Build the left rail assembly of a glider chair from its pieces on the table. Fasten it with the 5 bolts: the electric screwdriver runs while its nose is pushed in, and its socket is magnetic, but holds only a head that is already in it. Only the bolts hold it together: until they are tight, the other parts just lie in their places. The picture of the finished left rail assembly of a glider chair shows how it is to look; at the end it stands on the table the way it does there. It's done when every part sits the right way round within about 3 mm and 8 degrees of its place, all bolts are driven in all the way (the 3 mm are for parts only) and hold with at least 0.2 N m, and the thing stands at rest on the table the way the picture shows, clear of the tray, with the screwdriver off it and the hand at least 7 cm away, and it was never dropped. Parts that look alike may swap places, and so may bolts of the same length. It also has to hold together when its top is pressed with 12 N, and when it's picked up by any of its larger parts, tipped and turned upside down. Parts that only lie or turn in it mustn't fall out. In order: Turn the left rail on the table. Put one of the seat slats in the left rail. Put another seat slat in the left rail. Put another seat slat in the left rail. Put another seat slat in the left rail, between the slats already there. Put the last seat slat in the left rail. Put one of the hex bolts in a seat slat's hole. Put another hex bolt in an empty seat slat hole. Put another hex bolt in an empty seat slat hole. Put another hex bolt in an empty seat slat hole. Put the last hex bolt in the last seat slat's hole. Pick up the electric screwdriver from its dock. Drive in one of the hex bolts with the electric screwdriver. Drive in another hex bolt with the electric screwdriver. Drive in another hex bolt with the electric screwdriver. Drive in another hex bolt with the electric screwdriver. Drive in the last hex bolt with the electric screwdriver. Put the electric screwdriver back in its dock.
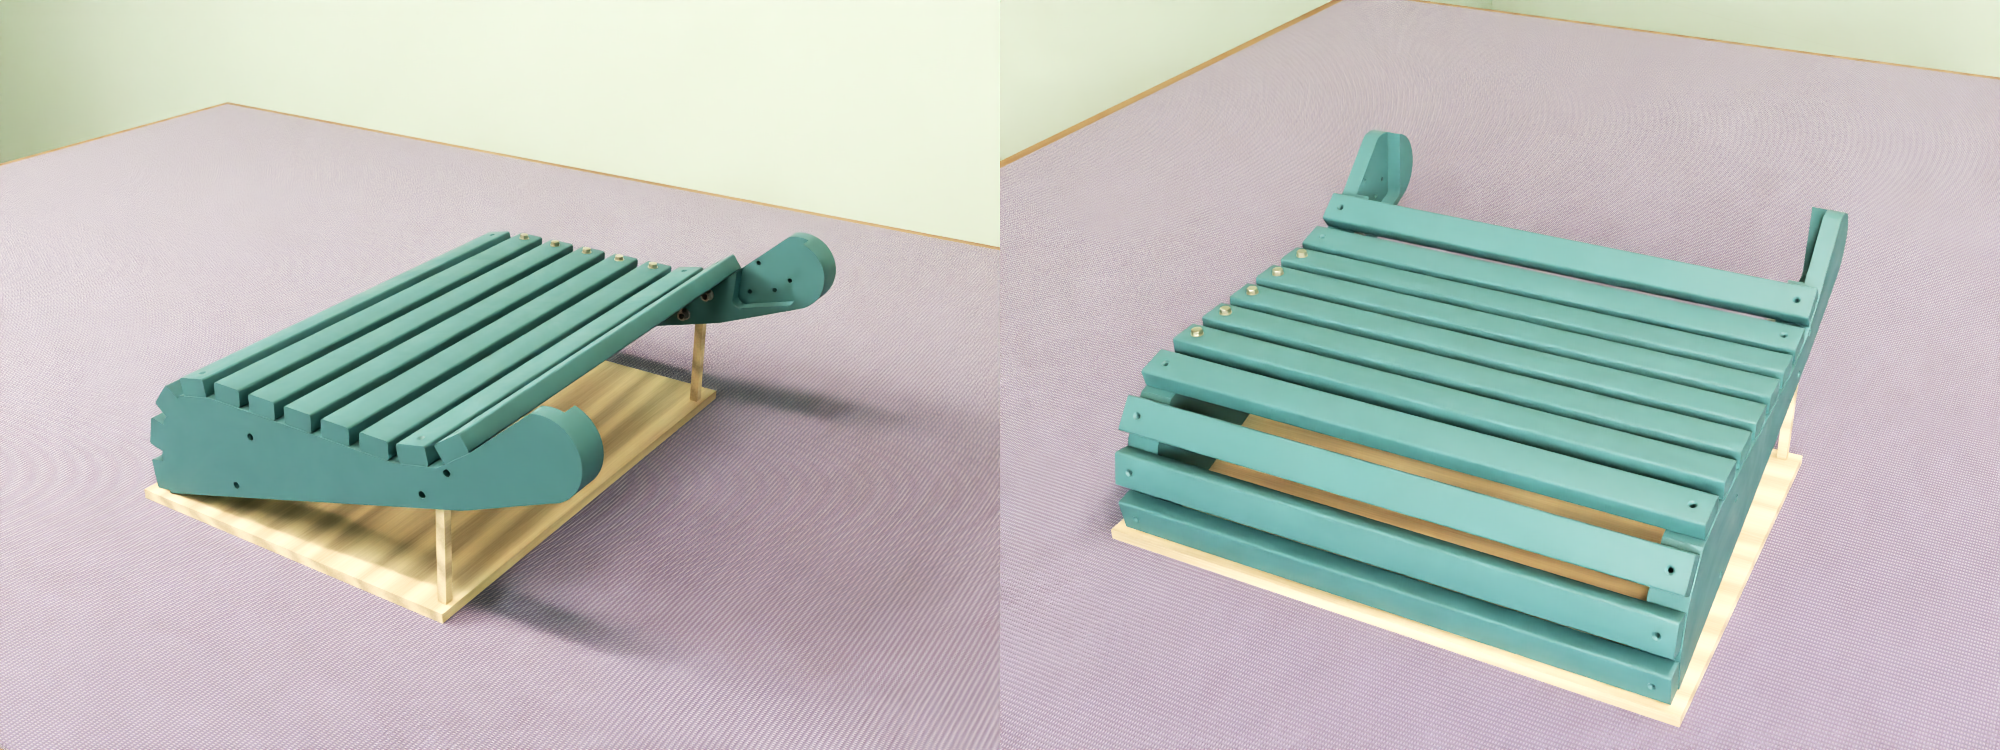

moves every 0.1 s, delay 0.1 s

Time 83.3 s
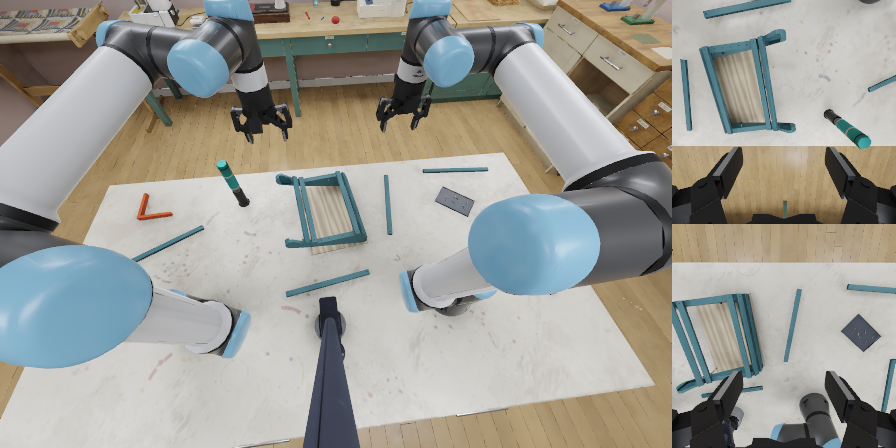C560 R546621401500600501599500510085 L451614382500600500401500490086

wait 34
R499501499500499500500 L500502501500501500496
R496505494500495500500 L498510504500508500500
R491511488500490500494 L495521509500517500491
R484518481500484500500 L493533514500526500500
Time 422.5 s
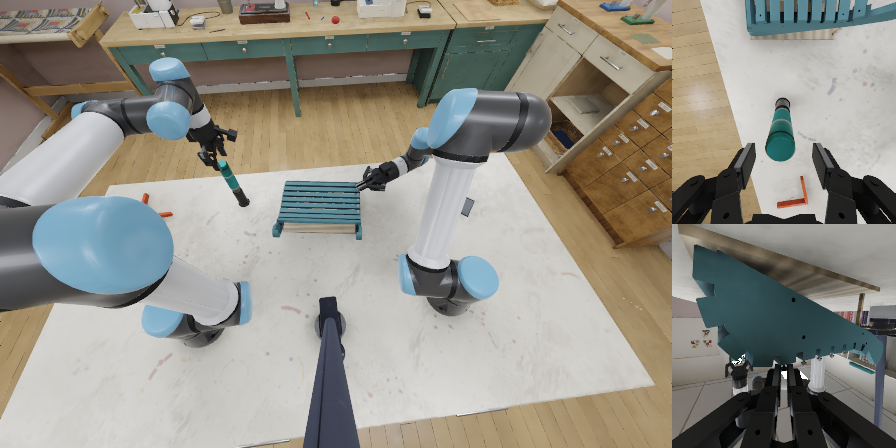C560 R522684397412511454547503412006 L399648396500600500496500400063

hold
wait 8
L499503500500500500496
L496510502
L494518503
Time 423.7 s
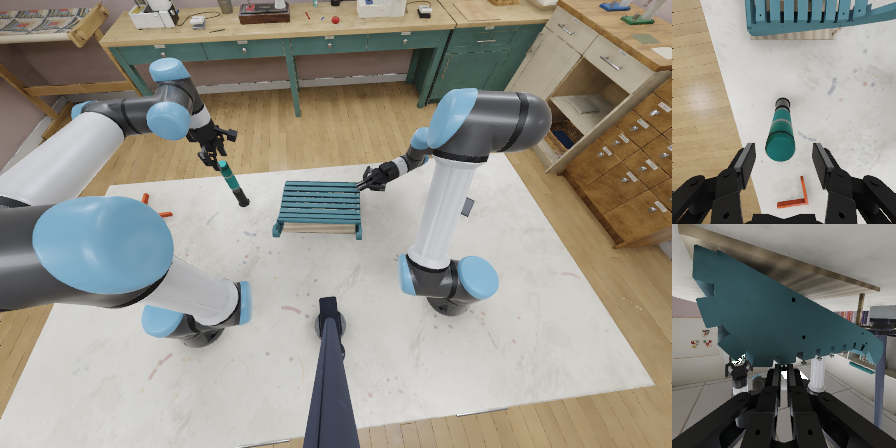C560 R522684397412511454547503412006 L399648396500600500496500400061

L494523503
L495523502
L498520501
L500516500
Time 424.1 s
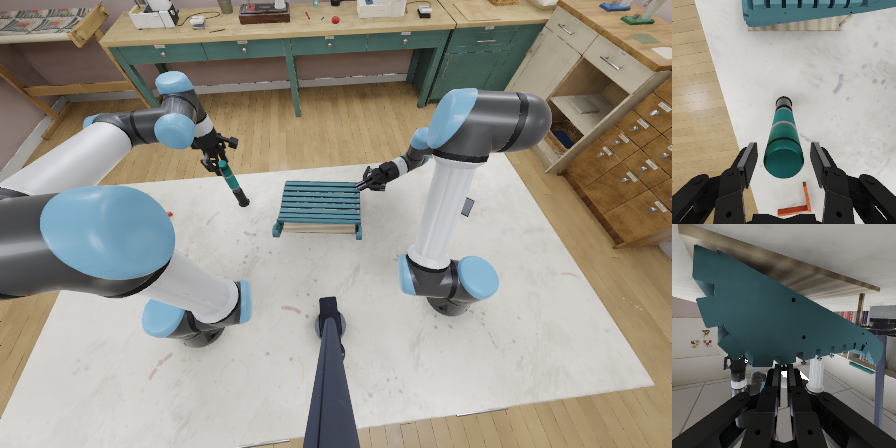C560 R522684397412511454547503412006 L397657398500600500496500400059

L500512500
L500507500
L500503500
L500501500500500500460
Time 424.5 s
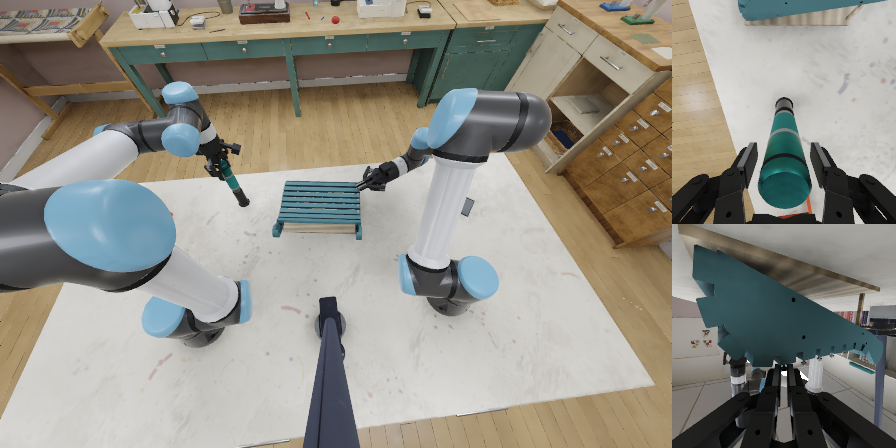C560 R522684397412511454547503412006 L397663398500600500496500400059

L500500500500500500460
L500500500500500500460
L500500500500500500490
L500500500500500500490
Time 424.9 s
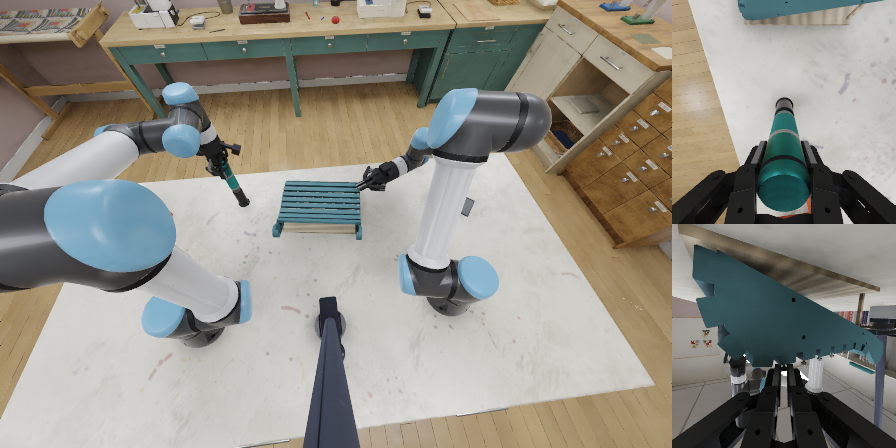C560 R522684397412511454547503412006 L397663398500600500496500400039

L500500500500500500490
hold
hold
hold
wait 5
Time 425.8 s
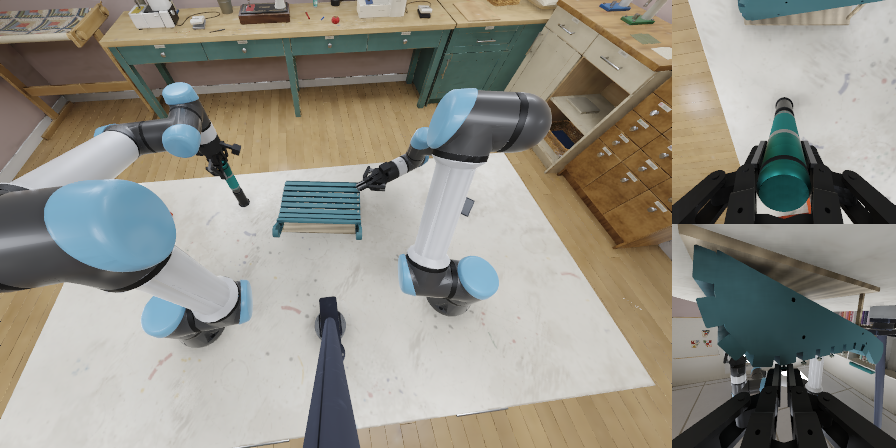C560 R522684397412511454547503412006 L397663398500600500496500400039

hold
hold
hold
hold
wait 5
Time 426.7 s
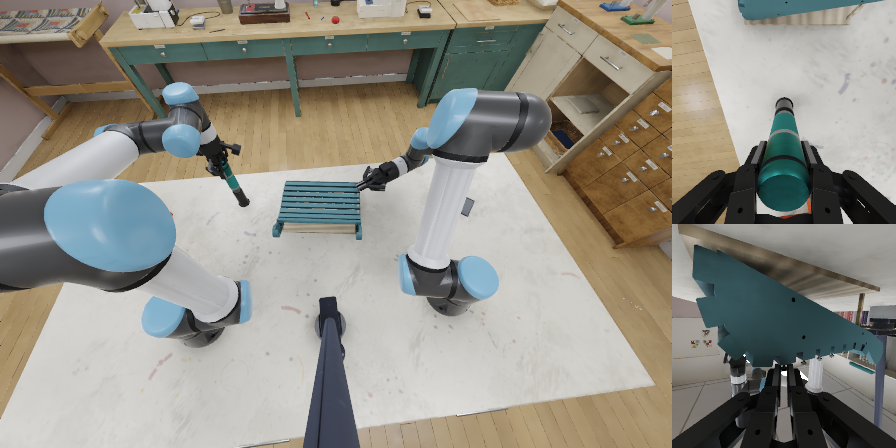C560 R522684397412511454547503412006 L397663398500600500496500400039

hold
R499500499500500500514
R499500499500500500506
R500500500
hold
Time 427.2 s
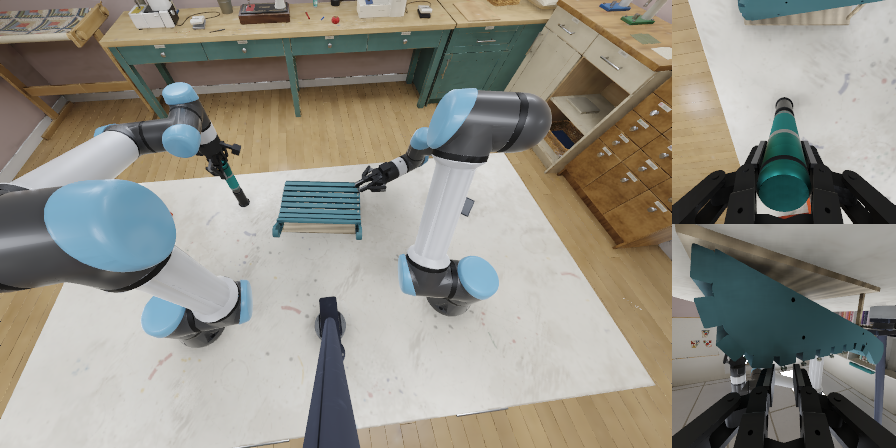C560 R522684397412511454547503412018 L397663398500600500496500400039

R502497501 L500496500
R506490503 L499486500
R514484506503500497500 L499473500
R525481509510499492500 L500459501
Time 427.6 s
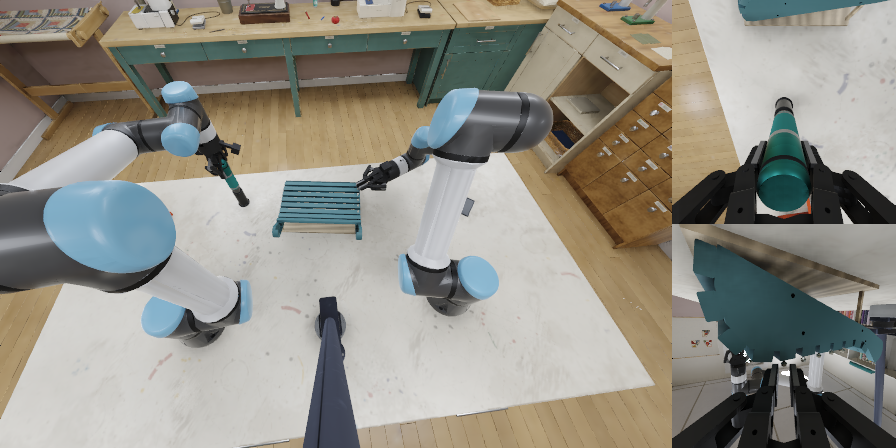C560 R523682398412511454546503411012 L397661398500600500496500400039

R534482510518498487500 L501452501
R539486509525495481500 L500448501
R542489509529493476500 L503449501
R544489510531491473500 L514452501
